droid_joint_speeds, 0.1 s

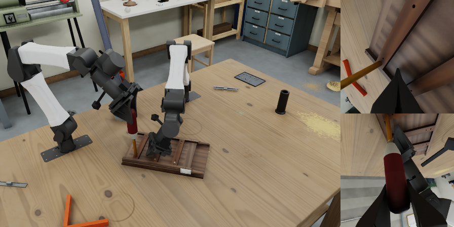R joints 38 -22 112 45 89 0, 301 -111 205, 55 44 -71, -62 78 0, 35. L joints 43 32 91 35 60 22, 316 -70 32, -10 -58 -81, 41 71 -57, 0. Camera 1027 -464 782, -67 47 -58, 59 81 -2

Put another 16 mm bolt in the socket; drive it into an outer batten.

[0.05, 0.00, -0.04, 0.03, 0.06, 0.02, 0.60, 0.00, 0.00, 0.00, 0.00, 0.00, 0.00, 1.00]
